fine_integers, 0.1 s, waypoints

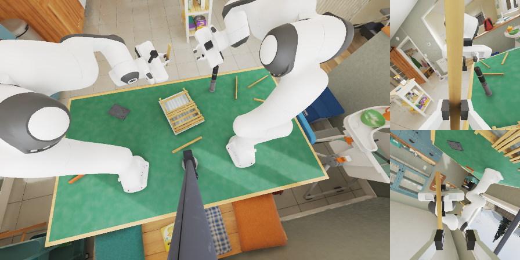R 529 -158 366, -26 95 -19, -81 -32 -49, 30. L 522 17 378, 34 -94 -2, -82 -29 -49, 14. Camera -105 -12 887, 35 -7 -93, -21 -98 0
52854,-15840,36641,-17206,7038,9458,3027,52235,1657,37845,12625,-14966,17930,1439

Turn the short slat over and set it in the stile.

53446,-11261,39160,-16321,6284,10215,3027,52250,1274,37897,12406,-14740,18182,39
